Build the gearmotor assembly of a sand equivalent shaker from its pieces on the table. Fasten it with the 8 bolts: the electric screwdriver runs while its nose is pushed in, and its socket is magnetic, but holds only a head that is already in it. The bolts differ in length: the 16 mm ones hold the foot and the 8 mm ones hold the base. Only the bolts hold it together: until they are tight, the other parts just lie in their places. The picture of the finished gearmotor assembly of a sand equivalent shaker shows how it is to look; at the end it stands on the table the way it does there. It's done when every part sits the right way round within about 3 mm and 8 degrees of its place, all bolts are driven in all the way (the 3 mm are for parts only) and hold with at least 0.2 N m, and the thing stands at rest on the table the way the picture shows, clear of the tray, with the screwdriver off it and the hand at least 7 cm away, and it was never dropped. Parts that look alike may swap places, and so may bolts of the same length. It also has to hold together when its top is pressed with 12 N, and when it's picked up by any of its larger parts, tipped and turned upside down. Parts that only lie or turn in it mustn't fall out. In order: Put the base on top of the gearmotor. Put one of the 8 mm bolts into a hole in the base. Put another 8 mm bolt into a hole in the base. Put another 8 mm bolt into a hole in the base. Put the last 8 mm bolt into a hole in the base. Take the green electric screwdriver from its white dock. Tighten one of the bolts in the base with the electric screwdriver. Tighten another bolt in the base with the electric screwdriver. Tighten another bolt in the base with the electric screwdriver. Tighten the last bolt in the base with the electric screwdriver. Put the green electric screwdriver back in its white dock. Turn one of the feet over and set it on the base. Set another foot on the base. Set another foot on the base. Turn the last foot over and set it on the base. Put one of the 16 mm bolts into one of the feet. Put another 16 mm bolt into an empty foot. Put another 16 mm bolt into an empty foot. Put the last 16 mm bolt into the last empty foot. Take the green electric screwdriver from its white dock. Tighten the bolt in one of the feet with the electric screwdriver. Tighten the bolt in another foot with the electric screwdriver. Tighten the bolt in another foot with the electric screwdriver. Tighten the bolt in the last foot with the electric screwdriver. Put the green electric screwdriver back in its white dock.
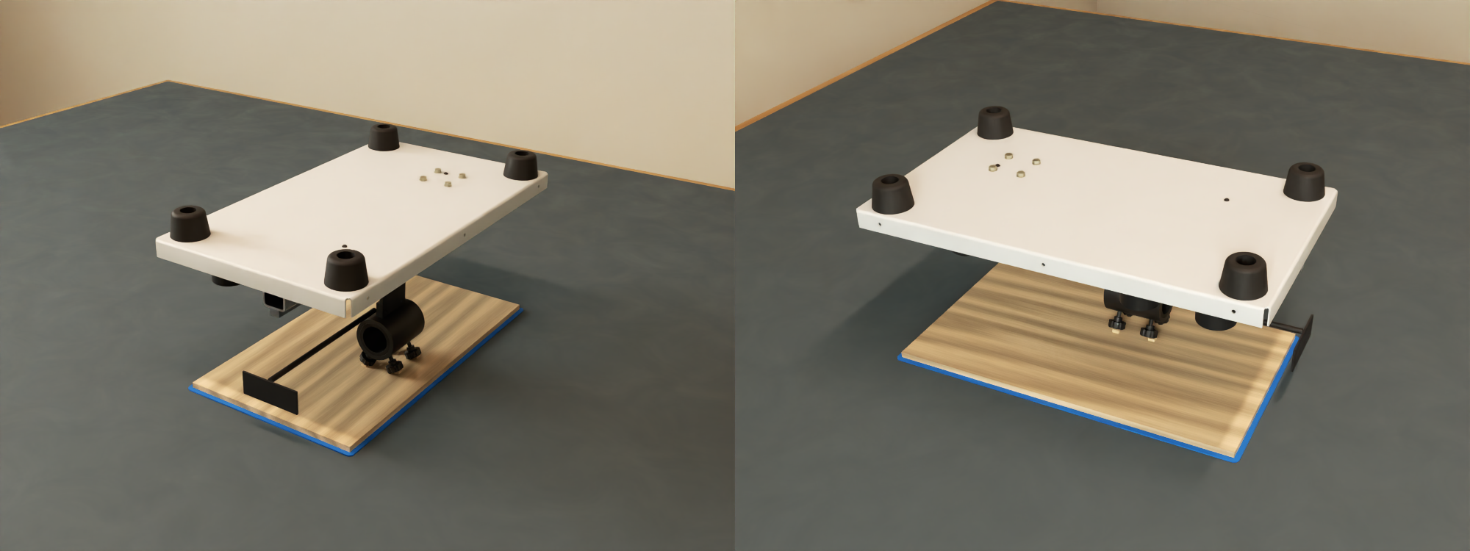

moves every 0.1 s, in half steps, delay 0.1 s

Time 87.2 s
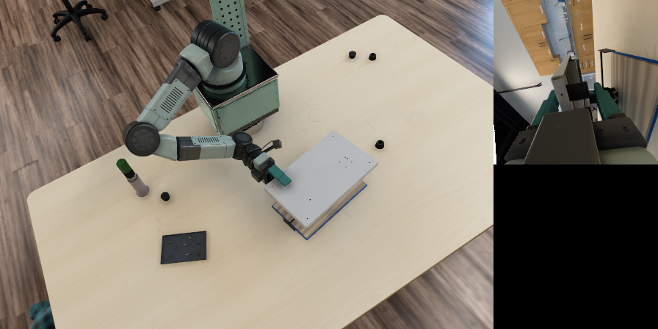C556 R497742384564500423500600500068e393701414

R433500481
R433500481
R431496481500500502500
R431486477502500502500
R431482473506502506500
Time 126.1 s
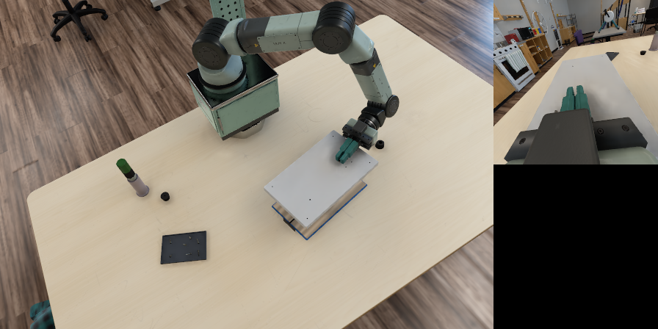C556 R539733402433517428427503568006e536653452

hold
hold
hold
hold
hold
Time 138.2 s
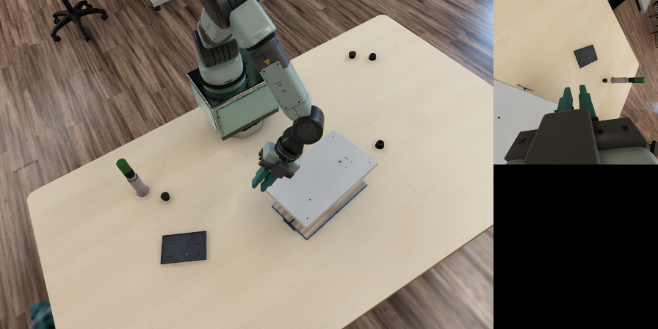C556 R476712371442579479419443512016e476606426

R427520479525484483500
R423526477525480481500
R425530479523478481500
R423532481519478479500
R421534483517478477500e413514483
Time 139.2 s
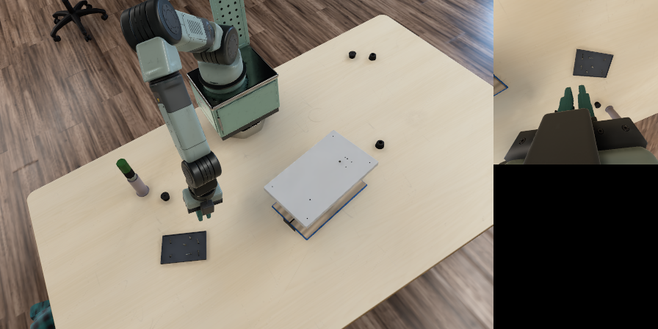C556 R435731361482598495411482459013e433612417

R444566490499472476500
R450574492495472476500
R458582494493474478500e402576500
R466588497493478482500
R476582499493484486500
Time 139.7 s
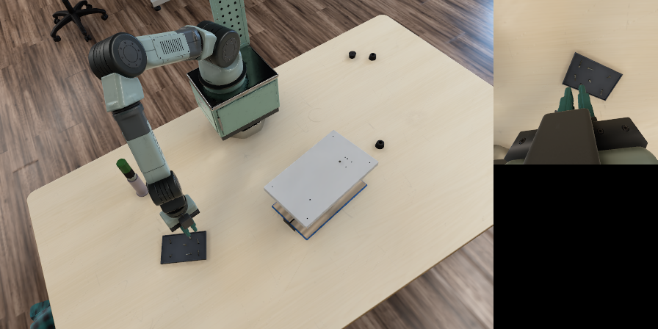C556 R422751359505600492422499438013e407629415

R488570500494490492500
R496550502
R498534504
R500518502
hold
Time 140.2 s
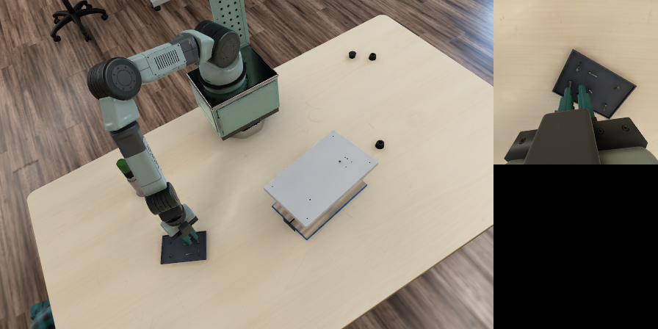C556 R419766359510599489426500433013e399642413

hold
hold
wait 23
R498504500500496500500
R498508500500492500500
R498512500500492500500
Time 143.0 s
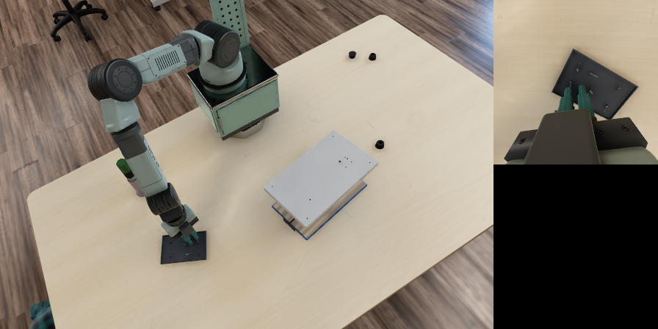C556 R419767359510599489427500432013e399643412

R500512500
R500508500
R500506500
hold
R498504500
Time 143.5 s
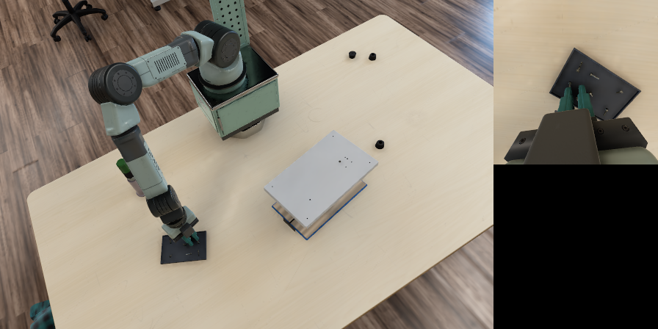C556 R419769359511599489429500430013e399645412

R498502500500500500487
hold
hold
hold
hold
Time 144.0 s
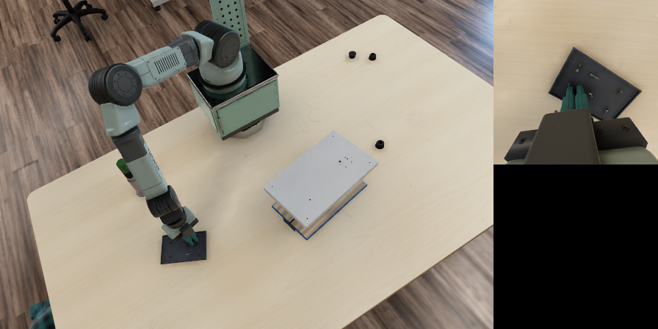C556 R419770359511599489429500430006e398646412

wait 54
R500490500
R500474500
R504452500502502502500
R512430500502506504500
R522414493504512510500
R530406491507518516500e564424503
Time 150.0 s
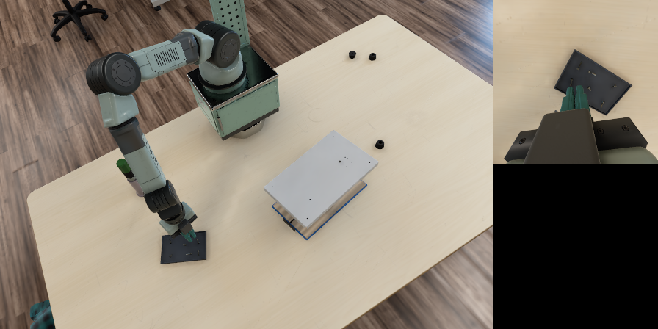C556 R420757359508599490427499432006e404633414

R542408488507522520500
R554412488505526524500
R566418491501528526500
R574426495495526526500
R576434499493526526500e604456508
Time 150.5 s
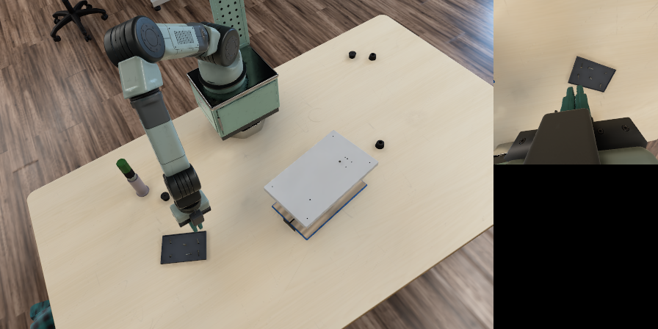C556 R432735356488599494416487448006e424618414

R576442499491526526500
R580450501485524525500
R588454503481522525500
R586460507481522523500e584490511
R586466511477522519500
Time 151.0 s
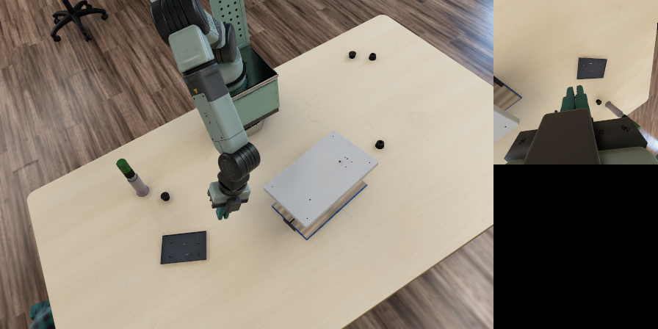C556 R454720357463592488413461471006e453609417

R589470515475520519500
R585474517473518517500
R587476519471516515500
R589480523468514513500
R583484527468514511500e569512517
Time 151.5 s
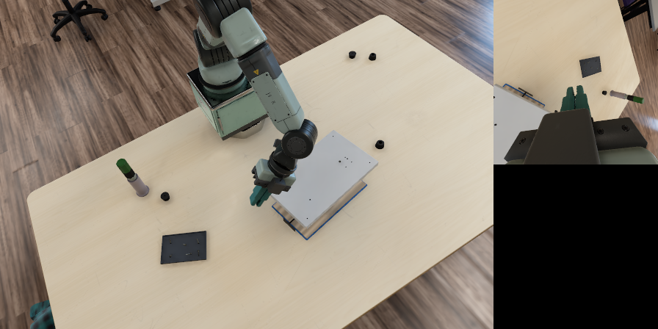C556 R479711361445580475418443499006e474608422

R583488531466512509500
R581492531464510507500
R577498531464508507500
R574498537464508505500
R570498541464506503500e561524526
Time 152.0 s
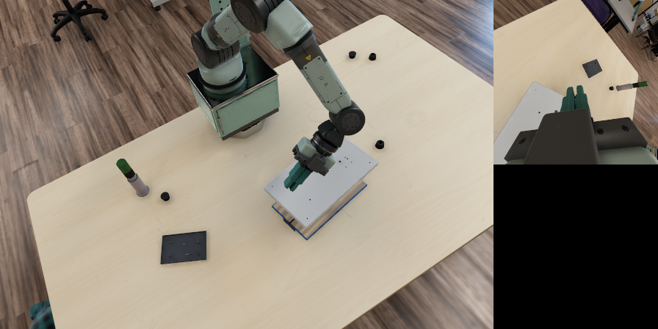C556 R501708369435563458424440527006e494613428

R566500541464504499500
R564506546462504499500
R564508546462502497500
R562508546464500495500
R556508546464500495500
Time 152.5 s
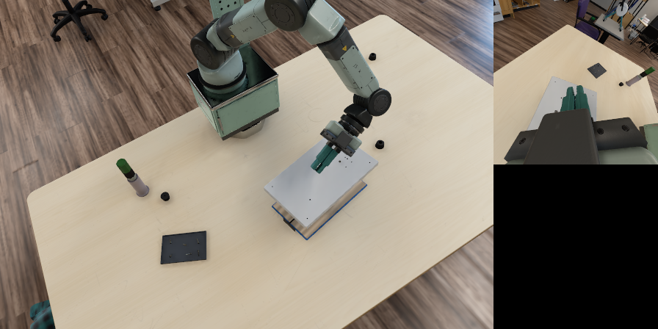C556 R519709381433545441426454549006e511620437

R552510546464498493500
R552516544464496491500e549540536
R552522546464496491500
R546528548466494491500
R542532548466492489500
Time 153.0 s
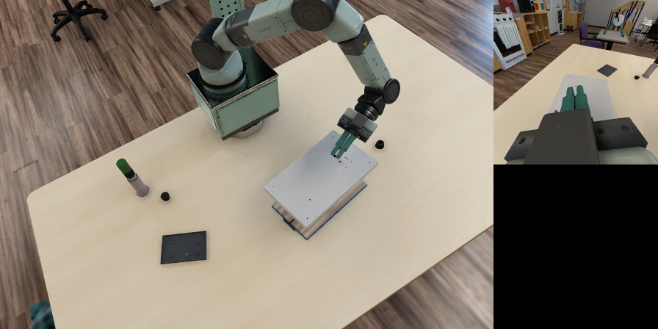C556 R534713394437527427423479560006e525631448

R538546549470494489500
R536560547476494491500
R523560531486496495500
R510548512494498498500
R502534502e508530494
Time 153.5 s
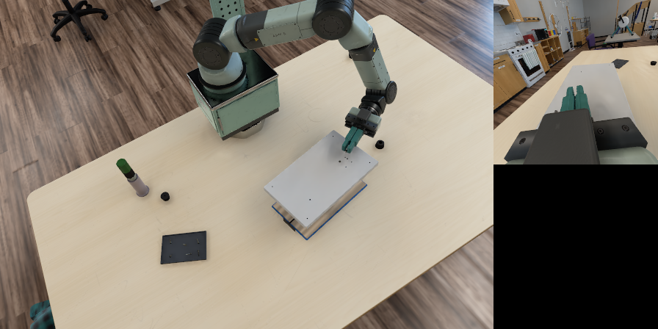C556 R544726406443513419419500558006e537648459

R500522502
R498510500
hold
hold
R500500500
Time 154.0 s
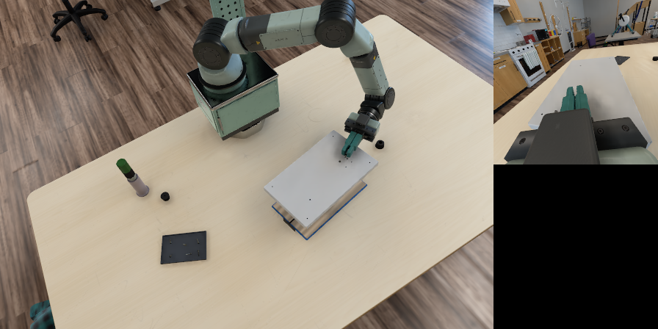C556 R544731406443512419418501558006e538653458

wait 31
R498500500
R498502500
R498506502
R498508502
R500506500
R500504500
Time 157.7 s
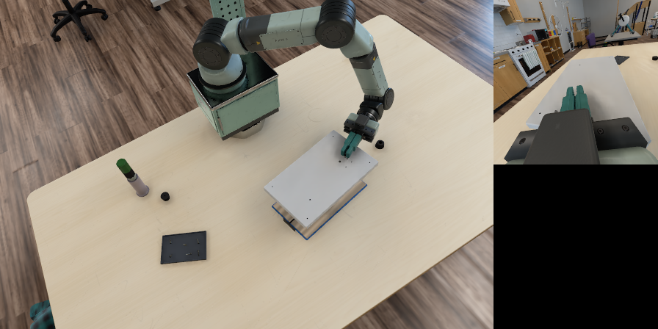C556 R543732406443512419418501558006e538653458

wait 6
R500502500
R502500500
R502498498
hold
R500500500
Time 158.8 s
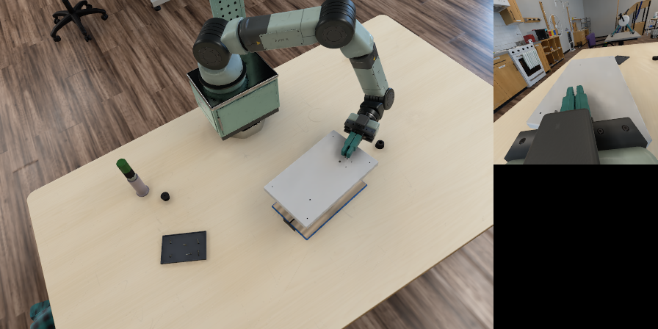C556 R544732406443512419418501558006e538653458

R500504500
R498508500
R498508500
hold
hold
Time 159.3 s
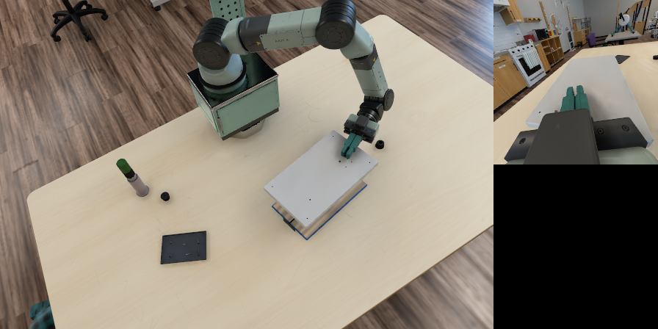C556 R544733406443512419418501558006e538654458

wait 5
R500502500500500500515
R500502500500500500506
hold
hold
hold
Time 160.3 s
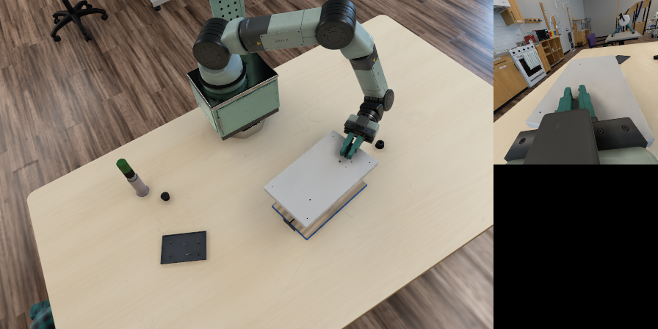C556 R544733406443512419418501558012e538655459

hold
hold
hold
hold
hold
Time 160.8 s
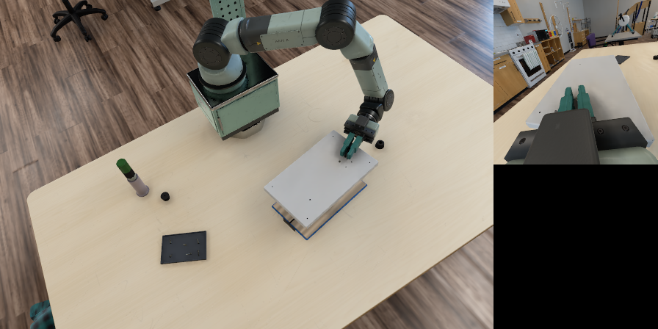C556 R544733406443511419418501558012e538655459

hold
hold
hold
hold
hold
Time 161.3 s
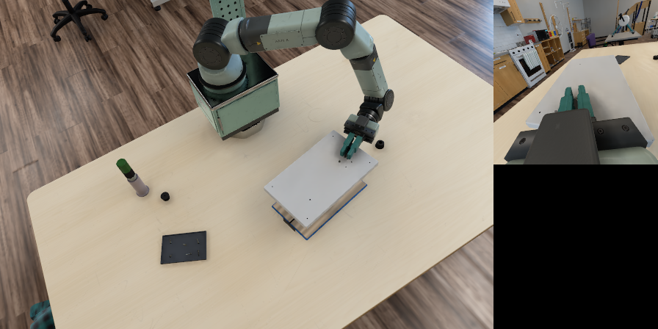C556 R544733406443511419418501558012e538655459

hold
hold
hold
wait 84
R500498502
R500486502
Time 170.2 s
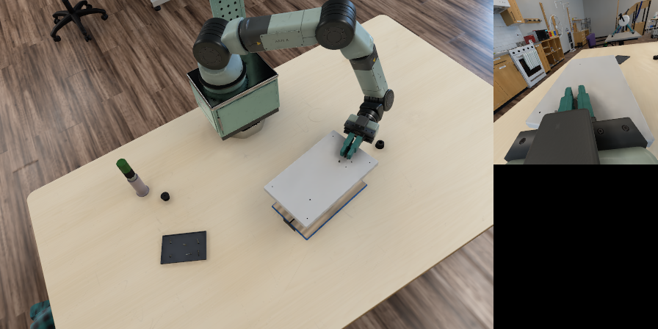C556 R544733406443511419418501558012e538655459

R498468496504500500500
R487446486508502504500
R473434479514504507500
R461438472522506511500
R455452468529508515500
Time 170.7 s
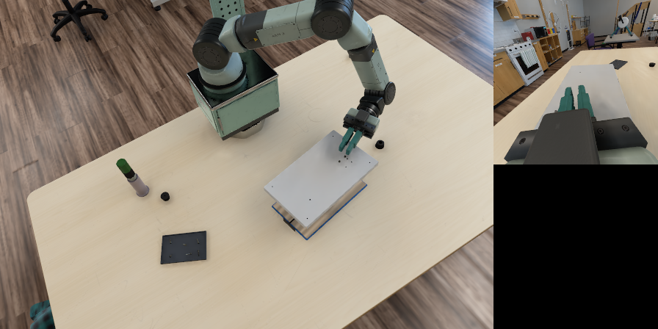C556 R541723404442515420419495558012e534643457

R453466468533508515500e456446456
R453474468535506515500
R451480464535506515500
R449484466535504513500
R447488466536504511500
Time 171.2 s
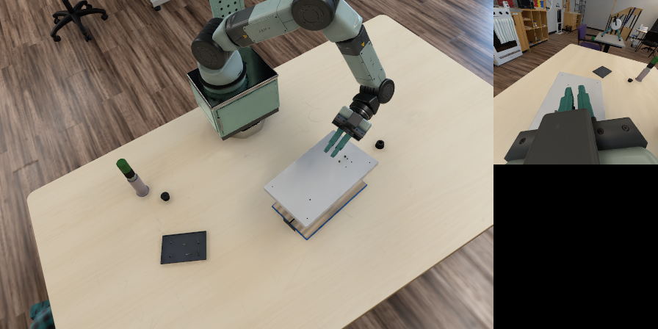C556 R528713395434529431425466557012e523628446

R445488468536502511500
R443490468536500509500
R441492466536500507500
R443496466536500507500e444474462
R441498468536498505500
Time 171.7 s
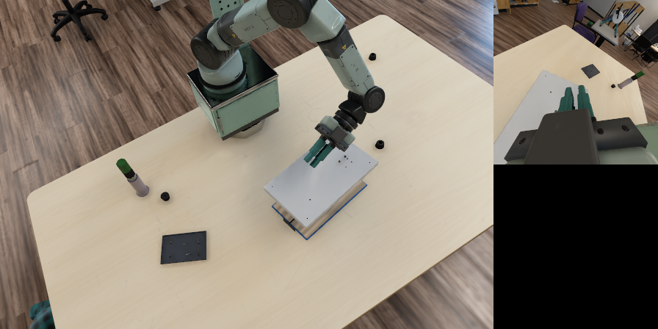C556 R512710385430545445430442542012e509618437

R437500470538496503500
R437502472538496503500
R439504470536494501500
R439506468536492499500
R437506470536492499500
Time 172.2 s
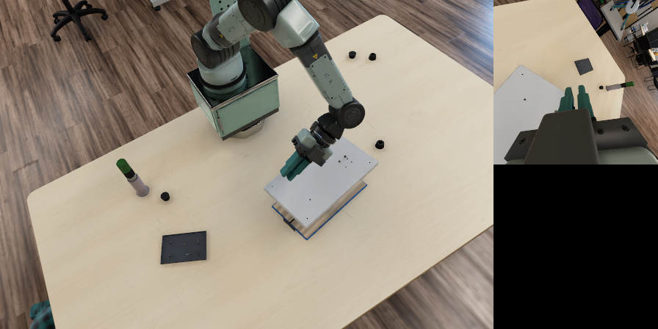C556 R496711377430560461431430516012e494612429

R433504471536490497504
R435506473536488495500
R433510473534488493500e435492477
R429514475534486491497
R427516479534484489500
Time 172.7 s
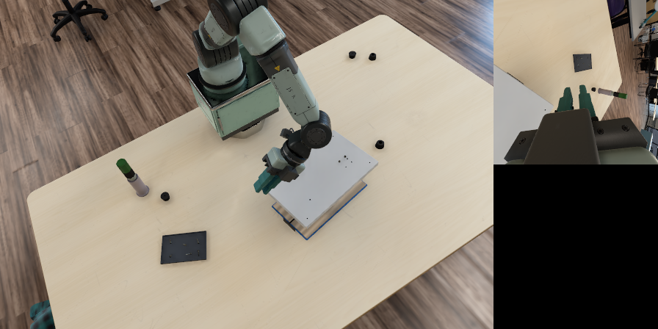C556 R478713369436573477428432486016e478609423

R427516481532484489500
R425518479530482487500
R425522479527480485500
R425526479527480483500
R429530481525480481500
